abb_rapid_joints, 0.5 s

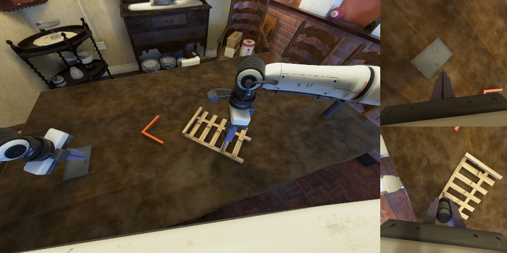R joints 84 46 -94 108 -96 84 -14, 431 -194 148, 0 0 -100, 97 -24 0, 29. L joints 18 71 -35 112 55 -67 -79, 448 386 79, 34 0 -94, 85 -42 31, 2. Torso joints 403. Base. Head -7 53. Camera 143 -9 604, 60 -8 -79, -13 -99 0
T_ROB_R: MoveAbsJ [84.1,45.7,-94.1,108.1,-96.3,83.8,-13.6], vmax, fine, tool0;
T_ROB_R: g_MoveTo 29.0;
T_ROB_L: MoveAbsJ [17.8,70.7,-34.6,112.5,55.3,-66.6,-79.1], vmax, fine, tool0;
T_ROB_L: g_MoveTo 1.7;
Set_torso [403.3];
Set_base [0.0,0.0,0.0];
Set_head [-7.3,52.7];

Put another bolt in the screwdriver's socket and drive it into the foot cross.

T_ROB_R: MoveAbsJ [83.6,45.8,-94.3,107.9,-96.6,83.1,-13.8], vmax, fine, tool0;
T_ROB_R: g_MoveTo 0.0;
T_ROB_L: MoveAbsJ [5.7,69.1,-39.0,126.7,12.8,-52.0,-72.7], vmax, fine, tool0;
T_ROB_L: g_MoveTo 0.0;
Set_base [0.1,0.0,0.0];
